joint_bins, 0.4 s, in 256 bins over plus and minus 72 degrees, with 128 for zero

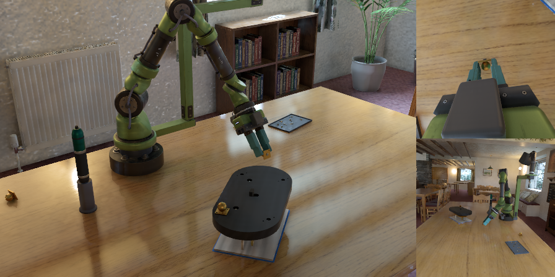R joints -49 25 21 128 -94 49 121, 254 303 53, 60 4 -80, 6 -100 0, 27. Camera 1268 -612 718, -74 52 -42, 58 81 -2

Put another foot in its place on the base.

151 117 136 104 188 145 71 0
